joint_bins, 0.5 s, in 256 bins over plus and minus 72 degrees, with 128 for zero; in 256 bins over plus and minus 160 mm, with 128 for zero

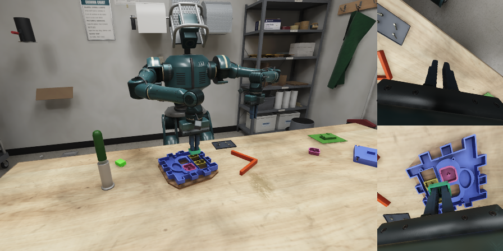R joints 82 17 -86 62 -97 89 38, 573 -99 107, -1 0 -100, 14 -99 0, 8. L joints 66 72 -67 127 84 -94 74, 351 289 138, 0 0 -100, -36 93 0, 13. Torso joints 350. Base. Camera 1241 -264 466, -92 20 -35, 22 98 -2

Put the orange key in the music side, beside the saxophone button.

123 114 125 108 126 121 116 0 128 128 128 128 128 128 128 29 128 128 128 128
